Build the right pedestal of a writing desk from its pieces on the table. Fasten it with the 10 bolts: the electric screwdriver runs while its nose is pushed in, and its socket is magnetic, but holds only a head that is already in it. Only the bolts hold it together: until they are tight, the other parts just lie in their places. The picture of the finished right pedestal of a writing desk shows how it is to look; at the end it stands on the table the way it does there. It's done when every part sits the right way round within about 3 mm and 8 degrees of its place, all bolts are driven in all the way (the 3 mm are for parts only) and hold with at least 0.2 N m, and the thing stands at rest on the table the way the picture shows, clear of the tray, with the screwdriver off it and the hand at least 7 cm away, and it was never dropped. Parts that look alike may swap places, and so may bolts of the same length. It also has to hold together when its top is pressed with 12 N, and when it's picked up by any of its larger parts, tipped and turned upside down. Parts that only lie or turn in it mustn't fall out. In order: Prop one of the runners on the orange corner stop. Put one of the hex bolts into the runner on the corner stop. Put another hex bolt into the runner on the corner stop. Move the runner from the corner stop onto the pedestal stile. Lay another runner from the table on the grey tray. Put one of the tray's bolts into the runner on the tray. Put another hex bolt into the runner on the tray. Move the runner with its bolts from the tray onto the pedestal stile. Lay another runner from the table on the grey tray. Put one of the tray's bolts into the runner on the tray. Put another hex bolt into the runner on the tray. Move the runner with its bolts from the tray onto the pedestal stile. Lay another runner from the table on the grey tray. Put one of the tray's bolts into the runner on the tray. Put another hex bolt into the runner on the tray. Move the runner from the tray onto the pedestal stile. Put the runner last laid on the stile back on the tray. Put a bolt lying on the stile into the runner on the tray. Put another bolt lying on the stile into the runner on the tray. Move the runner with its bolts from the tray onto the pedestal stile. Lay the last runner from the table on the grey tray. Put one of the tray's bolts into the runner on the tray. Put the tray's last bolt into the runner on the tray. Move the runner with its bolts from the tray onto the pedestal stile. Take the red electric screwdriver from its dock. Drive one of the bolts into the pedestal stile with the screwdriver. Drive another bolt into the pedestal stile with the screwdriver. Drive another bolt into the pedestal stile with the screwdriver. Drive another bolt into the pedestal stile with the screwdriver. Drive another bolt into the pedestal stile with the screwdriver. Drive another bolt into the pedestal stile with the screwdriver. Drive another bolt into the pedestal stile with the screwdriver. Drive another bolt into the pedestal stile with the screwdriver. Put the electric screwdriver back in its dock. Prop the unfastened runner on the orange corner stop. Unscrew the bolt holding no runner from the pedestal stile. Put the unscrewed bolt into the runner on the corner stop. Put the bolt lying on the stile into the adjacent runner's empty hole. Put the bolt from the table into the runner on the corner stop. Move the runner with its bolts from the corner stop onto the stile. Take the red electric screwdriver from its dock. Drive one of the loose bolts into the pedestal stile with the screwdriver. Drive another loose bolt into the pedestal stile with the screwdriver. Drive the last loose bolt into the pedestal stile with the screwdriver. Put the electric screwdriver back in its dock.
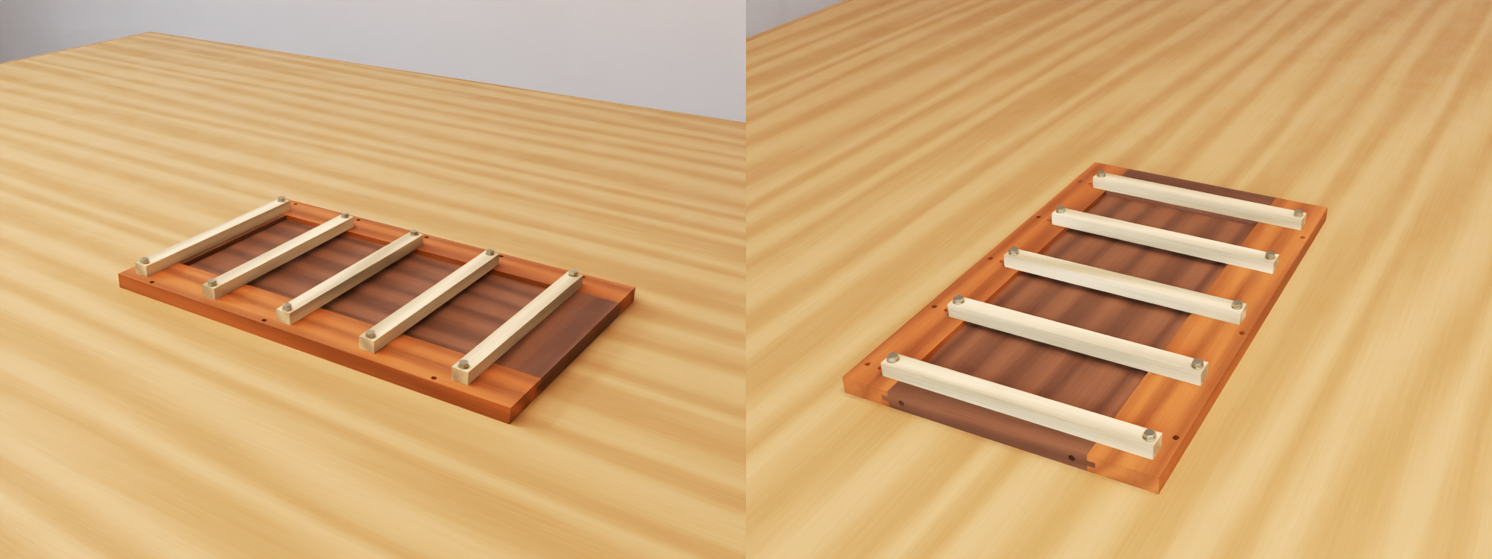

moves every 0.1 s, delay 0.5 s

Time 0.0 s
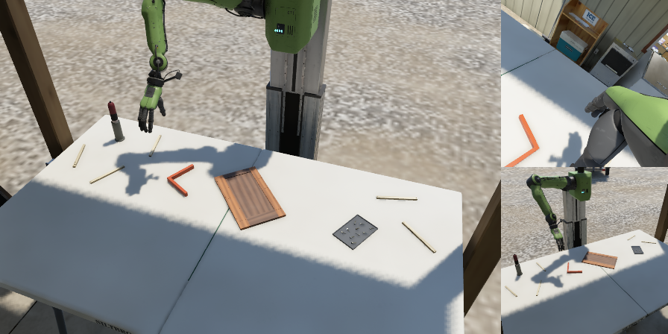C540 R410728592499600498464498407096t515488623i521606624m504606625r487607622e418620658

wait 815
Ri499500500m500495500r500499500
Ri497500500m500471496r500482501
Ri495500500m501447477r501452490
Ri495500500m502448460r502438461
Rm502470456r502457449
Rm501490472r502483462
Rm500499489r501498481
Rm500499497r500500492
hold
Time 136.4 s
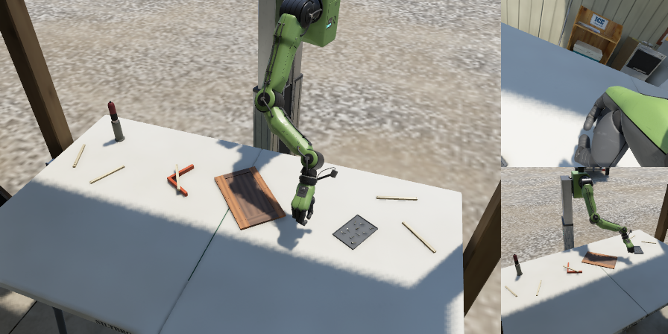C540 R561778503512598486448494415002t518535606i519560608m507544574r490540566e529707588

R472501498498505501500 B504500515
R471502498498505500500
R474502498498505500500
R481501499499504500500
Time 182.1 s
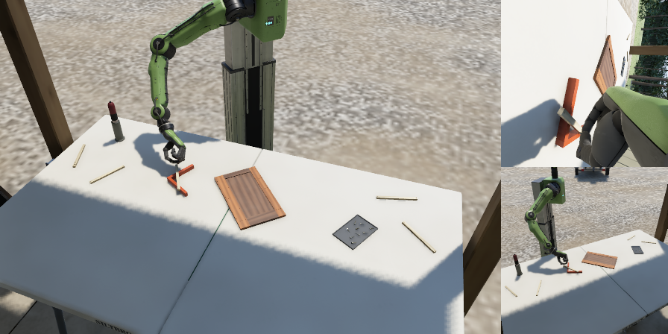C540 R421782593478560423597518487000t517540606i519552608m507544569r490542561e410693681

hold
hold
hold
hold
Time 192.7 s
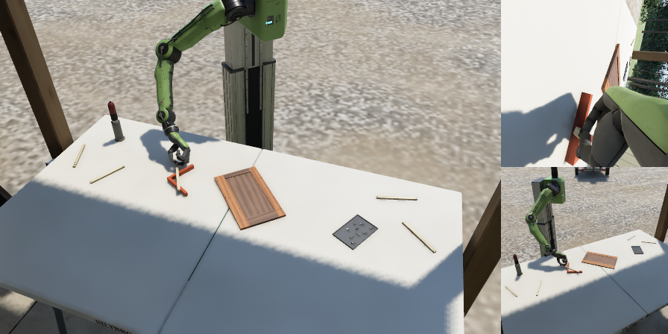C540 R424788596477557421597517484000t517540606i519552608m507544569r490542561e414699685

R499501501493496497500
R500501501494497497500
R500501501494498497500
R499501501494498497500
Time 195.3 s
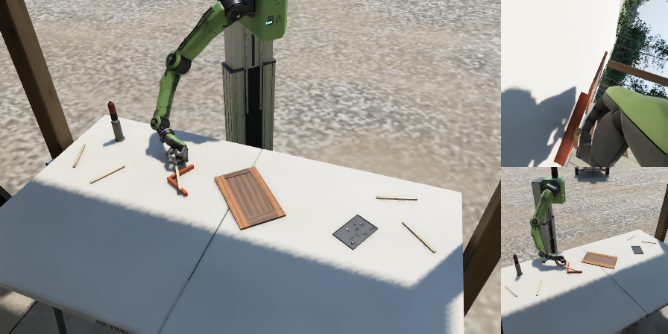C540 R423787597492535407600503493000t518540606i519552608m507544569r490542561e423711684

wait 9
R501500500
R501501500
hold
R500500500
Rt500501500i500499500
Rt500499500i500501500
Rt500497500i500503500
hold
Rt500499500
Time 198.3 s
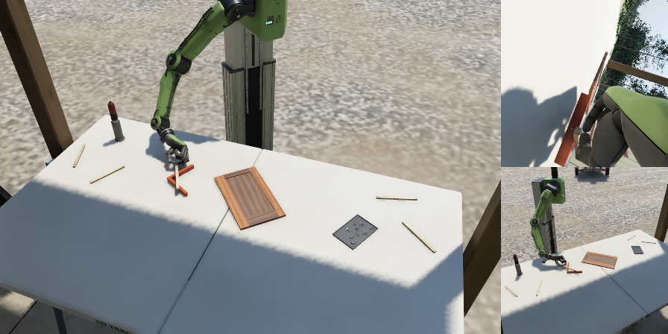C540 R423788597492535407600503493000t517538606i519556608m507544569r490542561e423711684

R500494500501497499500
R500494501r500500501
R500495500500498500500
R500496500
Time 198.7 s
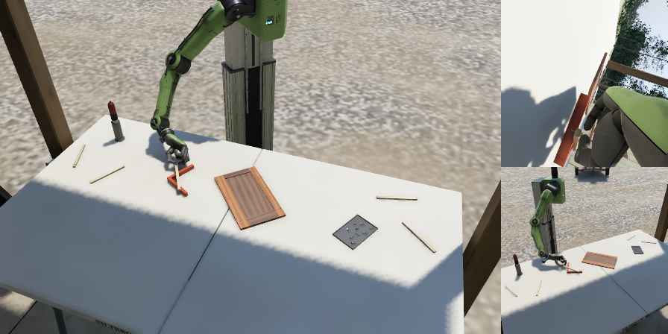C540 R423787597493535407600503494003t517534606i518560608m507544572r490540564e423711684

hold
hold
hold
hold
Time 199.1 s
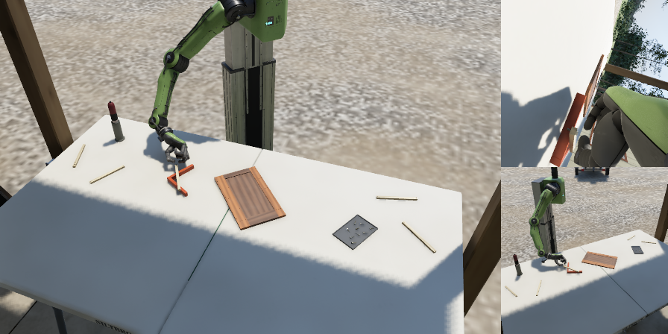C540 R423785597496536407600502497004t517533606i518561608m506544574r490540566e421708684

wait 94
R500497500500498500500
R500491501499496500500
R502485499500494498500
R508478496502492496500
R514478493506493493500
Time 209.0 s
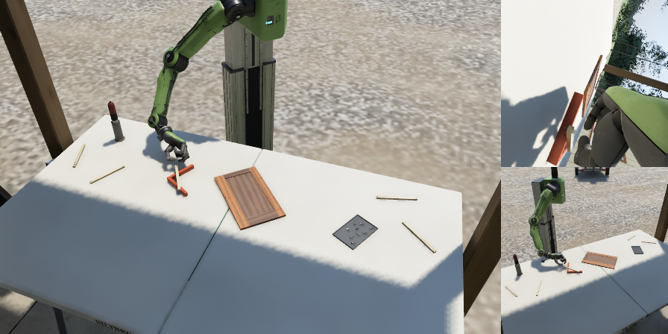C540 R423784597497536407600502498004t517533606i518561608m506544574r490540566e421708684

R520482490510498491500
R524489489512502490500t500501499i500498499
R524494490513504490500t501504498i501496498m500500499r500500498
R522498491513506491500t501506498i501494498m500500497r500500497
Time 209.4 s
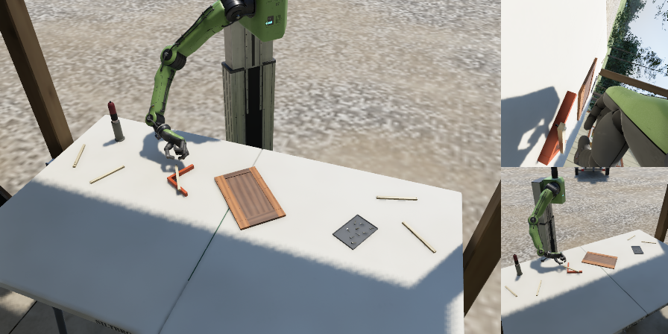C540 R425778597506536407600499507004t517533606i518561608m506544574r490540566e417704683

R521498490513508491500t500500501i500501501m500500501r500500501
R522498490512509491500i499502502
R522499492511509491500i499503501
R521499493511510491500
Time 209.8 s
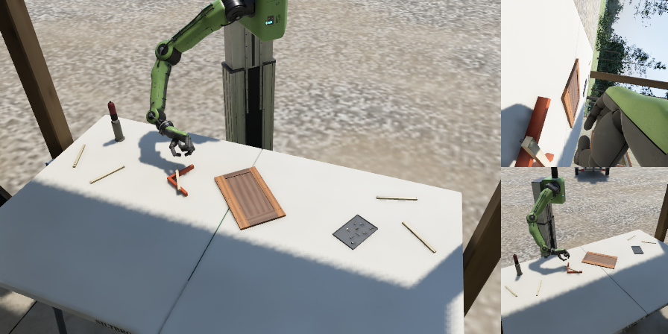C540 R435773593512550414599484504002t518534605i518559607m506544574r490540565e413698681

R520499493510511491500
R519499493509511491500
R518499494509511491500
R517499494508511491500
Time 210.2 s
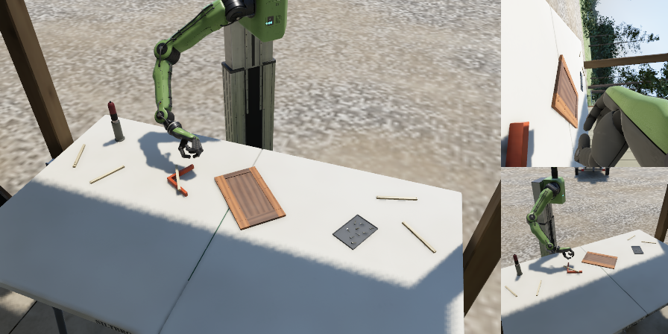C540 R444773589509564424595472487002t518535606i518559608m506543574r490540566e413698680

R515499495507510492500
R512499496506508493500
R508499497504506495500
R505500498502504497500
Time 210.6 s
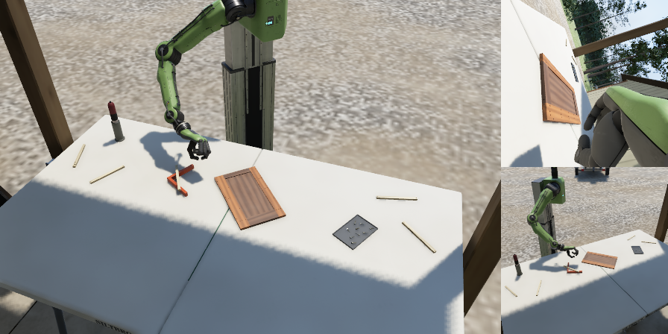C540 R452773586506574433587463467002t518534606i518560608m506544574r490540566e414700680

hold
hold
hold
hold
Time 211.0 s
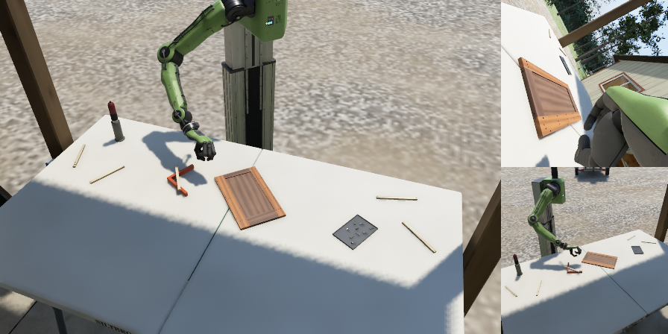C540 R457773584506579439577458453002t518534606i518560608m506544574r490540566e416702680

hold
R502499500 B500500506
R507497500499500500500 B500500519
R516494500498499500500 B500500531
R519493500498498500500 B500500532
R509497501 B500500520
R494502500501500500500 B503500508
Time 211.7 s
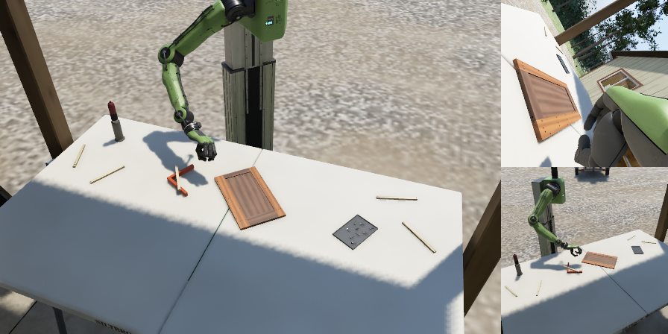C540 R458774584506580440576457452002t518534606i518560608m506544574r490540566e417703680

R485505499502501500500 B509500504
R489504498 B518500508
R499502498 B527500514
R507499498500500500500 B535501519
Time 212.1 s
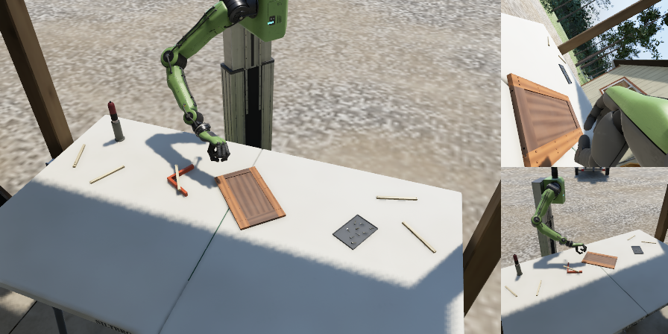C540 R476771580512578439581456460002t518534606i518560608m506544574r490540566e422704673

R510497499499499500500 B542501524
R509497500 B548501526
R507498501499500500500 B554501529
R506498500 B559502533
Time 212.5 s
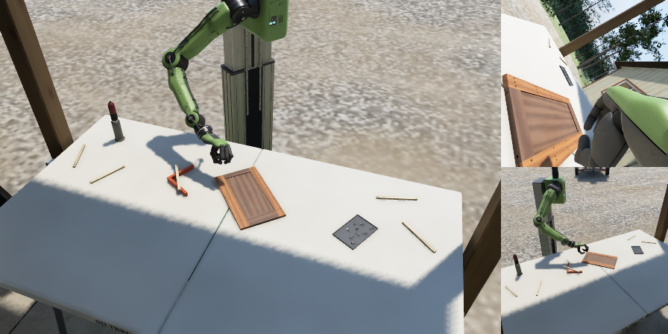C540 R477773575513579440581457461002t518534606i518560608m506544574r490540566e426703664

R507498500499499500500 B564502536
R506498501 B567502536
R504499501 B569502537
R503499501 B570503538
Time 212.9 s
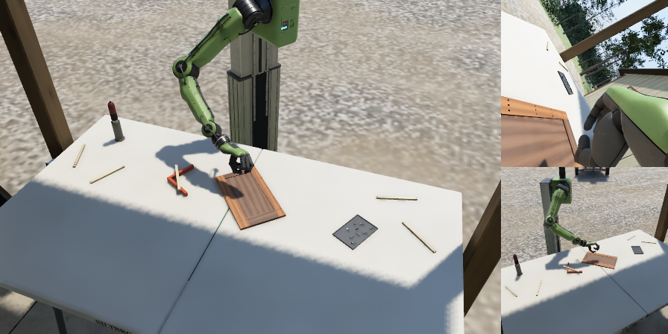C540 R503771557518578440584456468002t518534606i518560608m506544574r490540566e444704641

B570503539
B569503537
R500500500 B566502535
R498500500 B563502533
